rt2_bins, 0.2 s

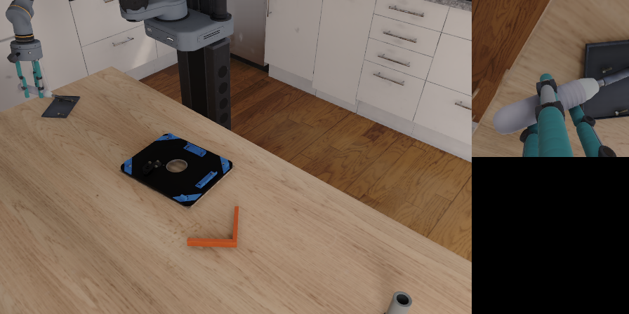R 621 -178 810, 18 10 -98, -96 25 -15, 45. Base. Camera 1112 1355 1651, -56 -53 -64, -68 73 0

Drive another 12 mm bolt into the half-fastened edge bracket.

0 127 130 127 128 128 128 195 128 128 128
